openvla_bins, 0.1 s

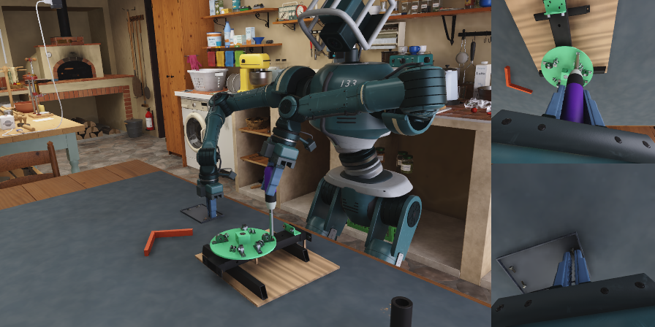R -119 178 1458, 5 96 28, 53 21 -82, 7. L 57 62 1045, -29 94 18, 26 26 -93, 29. Base. Camera 584, -5 -96 -28

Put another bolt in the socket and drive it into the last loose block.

128 128 128 128 129 128 0 128 128 128 128 128 128 0 128 128 128
